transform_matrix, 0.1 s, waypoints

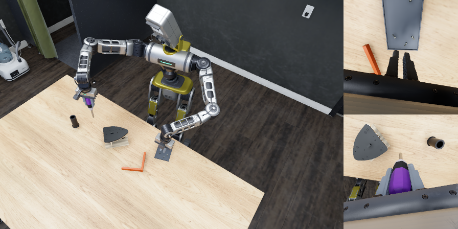R 489 -342 1043, 0 -1 -100, 18 -98 1, 32. L 508 144 851, -1 -9 -100, 14 99 -9, 11. Base. Camera 1326 433 2222, -62 -19 -76, -35 94 5
right matrix: 0.984 0.178 0.001 0.489 0.178 -0.984 -0.007 -0.342 0.000 0.007 -1.000 1.043; gripper: 0.032
left matrix: -0.991 0.136 -0.007 0.508 0.136 0.987 -0.091 0.144 -0.006 -0.091 -0.996 0.851; gripper: 0.011
base: 0.000 0.000 0.000

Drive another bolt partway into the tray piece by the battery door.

right matrix: 0.984 0.179 0.003 0.485 0.179 -0.984 -0.006 -0.293 0.002 0.007 -1.000 1.042; gripper: 0.000
left matrix: -0.974 0.226 0.004 0.510 0.226 0.974 -0.004 0.146 -0.005 -0.003 -1.000 0.846
base: 0.000 0.000 0.001
